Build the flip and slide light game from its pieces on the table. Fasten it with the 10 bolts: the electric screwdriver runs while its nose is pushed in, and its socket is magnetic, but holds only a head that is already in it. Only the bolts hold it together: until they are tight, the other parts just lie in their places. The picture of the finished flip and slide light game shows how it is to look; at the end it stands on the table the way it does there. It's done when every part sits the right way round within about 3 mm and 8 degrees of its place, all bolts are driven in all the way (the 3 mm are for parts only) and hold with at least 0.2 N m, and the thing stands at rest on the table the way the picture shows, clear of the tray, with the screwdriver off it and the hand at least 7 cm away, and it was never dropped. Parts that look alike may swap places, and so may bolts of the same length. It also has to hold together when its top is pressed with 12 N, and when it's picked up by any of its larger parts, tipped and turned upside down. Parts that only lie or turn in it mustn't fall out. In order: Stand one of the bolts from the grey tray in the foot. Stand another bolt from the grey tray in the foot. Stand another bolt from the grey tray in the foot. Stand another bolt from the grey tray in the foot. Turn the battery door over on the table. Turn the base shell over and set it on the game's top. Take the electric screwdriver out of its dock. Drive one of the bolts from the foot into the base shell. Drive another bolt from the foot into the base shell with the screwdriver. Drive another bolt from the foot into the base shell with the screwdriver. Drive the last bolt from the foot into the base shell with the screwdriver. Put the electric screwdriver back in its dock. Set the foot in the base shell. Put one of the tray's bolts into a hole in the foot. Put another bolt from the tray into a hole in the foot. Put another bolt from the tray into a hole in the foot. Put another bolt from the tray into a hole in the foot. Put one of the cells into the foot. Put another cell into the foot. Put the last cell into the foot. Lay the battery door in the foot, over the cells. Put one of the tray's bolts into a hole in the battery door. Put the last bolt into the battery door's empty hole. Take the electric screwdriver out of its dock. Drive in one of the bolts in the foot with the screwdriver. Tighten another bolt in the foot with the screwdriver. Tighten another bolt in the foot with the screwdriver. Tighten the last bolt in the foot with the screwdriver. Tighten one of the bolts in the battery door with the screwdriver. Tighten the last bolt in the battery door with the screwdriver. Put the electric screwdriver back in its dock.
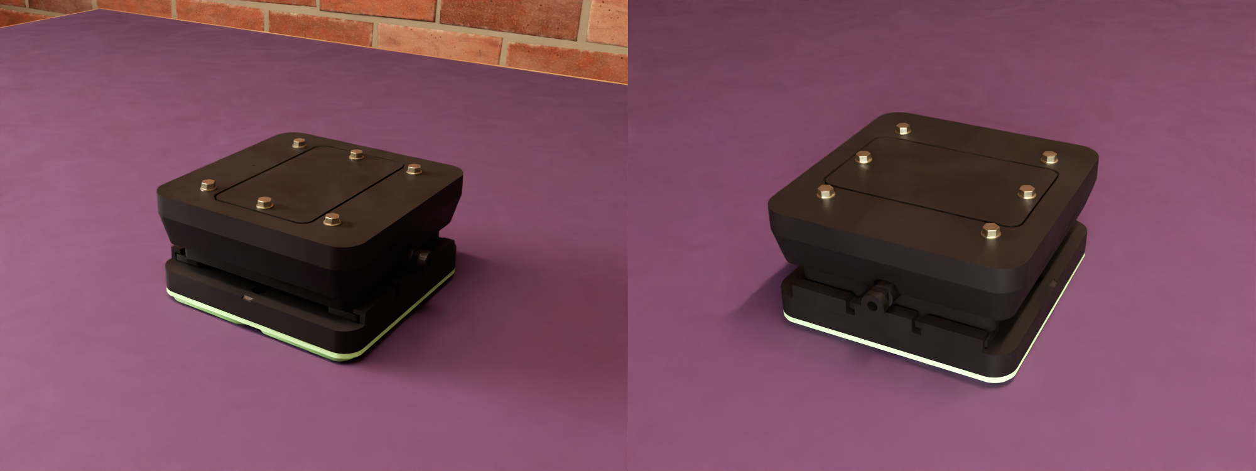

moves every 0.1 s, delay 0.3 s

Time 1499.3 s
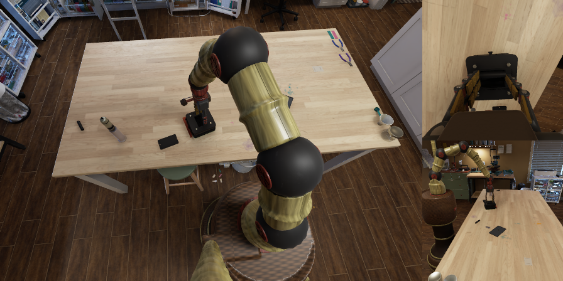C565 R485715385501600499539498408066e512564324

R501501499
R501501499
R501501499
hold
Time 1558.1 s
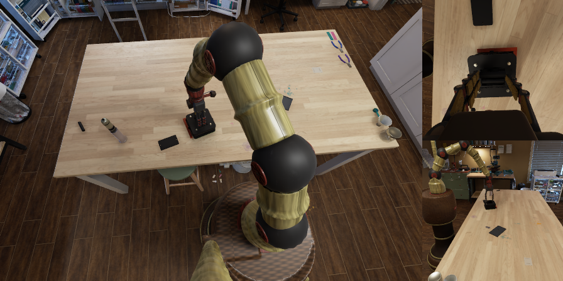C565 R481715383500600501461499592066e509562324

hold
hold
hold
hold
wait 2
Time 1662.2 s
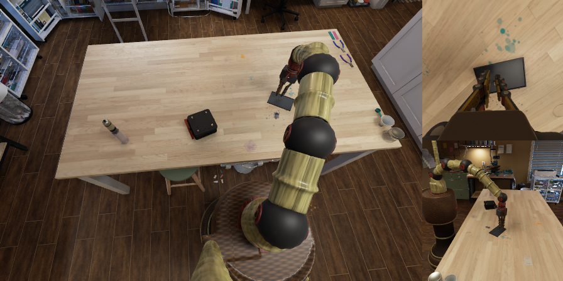C565 R603729435500600499581499442013e575602350

R499500499
hold
hold
hold
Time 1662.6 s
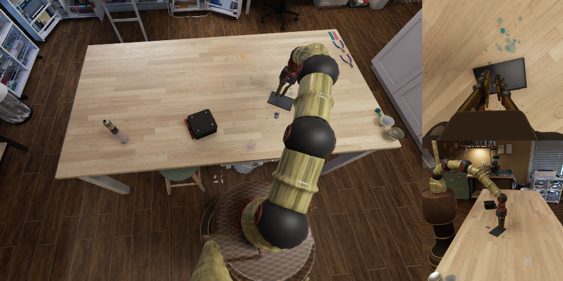C565 R603730435500600499581499442013e575603351

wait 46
R499499498
R497500495
R495501491
R492503486500499500500
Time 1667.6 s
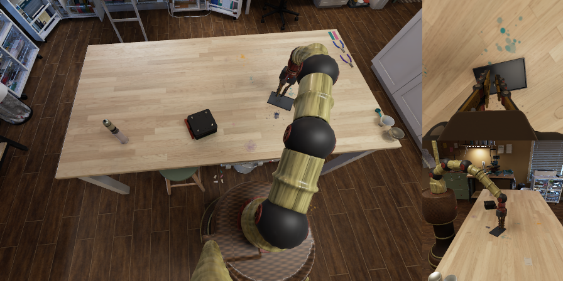C565 R603730435500600499581499442013e575603351

R490504483
R491503485
R494502489
hold
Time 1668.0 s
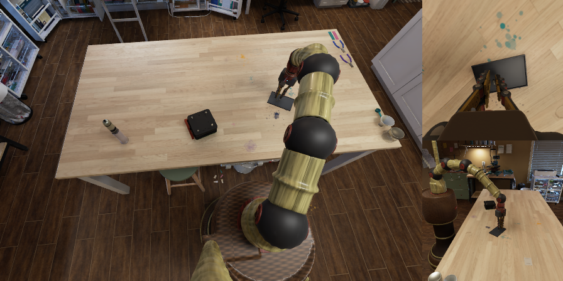C565 R601731432500600499581499442013e575601350

R499499497
hold
hold
hold
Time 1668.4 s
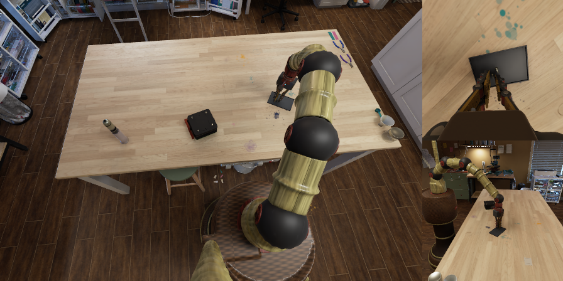C565 R599733428500600499582499442013e574599349

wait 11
R498500498
R498501498
R498502498
R499502499
R499502498
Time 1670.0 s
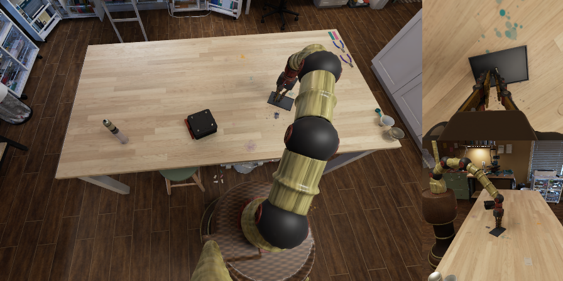C565 R598733428500600499582499442013e574599349

R500502498
R500501499
R500501499
R499500500
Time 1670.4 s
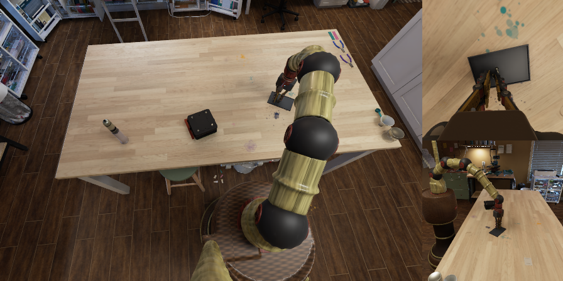C565 R598735428500600499582499442013e574600349

R499500500
R499498499
hold
hold
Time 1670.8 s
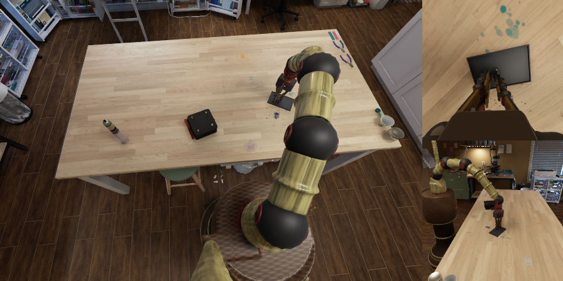C565 R598736428500600499582499442013e574601350

hold
hold
hold
hold
